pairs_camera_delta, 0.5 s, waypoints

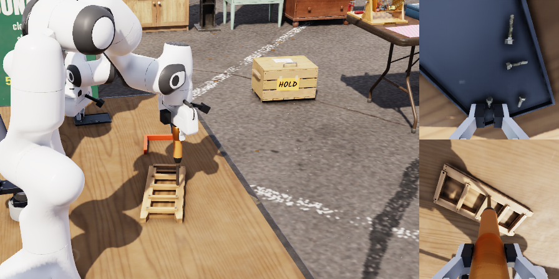R -98 -20 1708, -2 90 43, 50 39 -78, 34. L -539 -99 2316, -2 90 43, -19 42 -89, 10. Camera 940, 2 -90 -43

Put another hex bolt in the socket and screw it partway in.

R: position x=-1 y=+6 z=+2 rotation rx=+0.4 ry=+0.1 rz=-0.2 grip=-34 | L: position x=+0 y=+0 z=+0 grip=-10
